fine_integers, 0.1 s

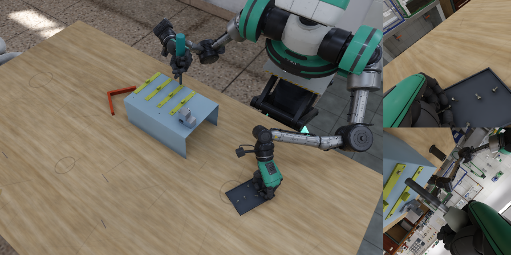R 506 -290 258, 91 40 -10, -42 90 -15, 0, tips 15 51 120, 23 46 124, 5 37 118, -10 39 72, -22 38 70. L 599 144 -1, 20 -8 -98, -38 -93 0, 3, tips 17 -34 106, 18 -60 107, 6 -44 74, -10 -40 66, -21 -39 60. Base. Camera 1146 260 1013, -50 -38 -78, -60 80 -1
50599,-29033,25811,-4709,16121,2030,0,1530,5051,12003,2334,4551,12406,475,3674,11835,-959,3913,7226,-2209,3754,6964,59909,14431,-124,30241,-5947,3347,251,1749,-3422,10608,1833,-5963,10735,616,-4383,7438,-990,-3994,6615,-2143,-3920,5973,0,0,0

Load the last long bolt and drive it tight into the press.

50563,-29014,25896,-4730,16188,2028,0,2944,7543,10409,1388,1989,10821,387,3161,11435,-957,4023,6562,-2050,3923,5975,59895,14431,-101,30239,-5949,3352,293,1712,-3405,10615,1826,-5947,10732,611,-4398,7463,-988,-3976,6538,-2130,-3915,5975,9,-6,1
